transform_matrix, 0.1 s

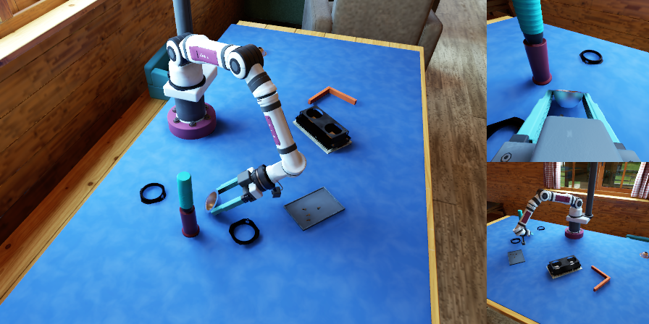R 220 -330 34, -77 -33 -54, -40 92 0, 54. Camera 486 -901 814, -22 67 -71, 95 31 0
matrix: -0.493 -0.396 -0.775 0.220 -0.217 0.918 -0.332 -0.330 0.843 0.005 -0.538 0.034; gripper: 0.054

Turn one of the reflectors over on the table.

matrix: -0.496 -0.399 -0.772 0.220 -0.220 0.917 -0.333 -0.330 0.840 0.004 -0.542 0.030; gripper: 0.052
